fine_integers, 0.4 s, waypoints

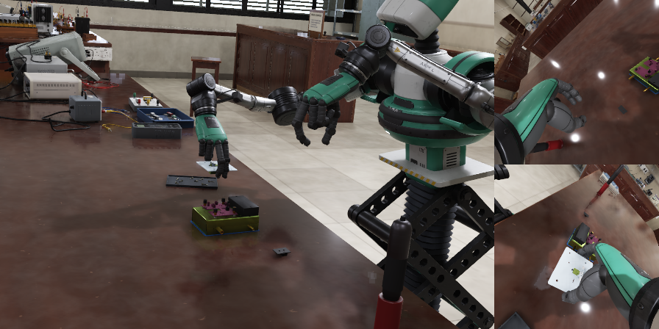R 577 -136 98, -1 -6 -100, -6 100 -6, 80, tips 15 -1 125, 23 96 126, 7 92 125, -10 42 58, -21 41 53. L 520 297 280, 0 0 -100, -100 0 0, 31, tips 15 -24 124, 24 -69 125, 6 -70 125, -10 -41 66, -21 -39 60. Base. Camera 1100 1374 540, -36 -89 -26, -93 36 8
57669,-13619,9815,920,-31244,973,7981,1539,-114,12462,2340,9579,12550,661,9156,12522,-964,4166,5836,-2121,4127,5261,52036,29680,27968,-22214,22199,45,3062,1527,-2382,12434,2364,-6915,12517,613,-6972,12502,-981,-4063,6578,-2119,-3908,5966,0,0,0

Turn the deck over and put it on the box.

57586,-13619,9954,919,-31247,970,6570,1616,548,12475,2356,9066,12612,663,9079,12521,-971,4183,5825,-2094,4128,5251,52035,29679,28017,-22180,22191,34,3156,1445,-2324,12432,2351,-6994,12519,611,-6976,12499,-981,-4086,6400,-2134,-3942,5896,1,70,5
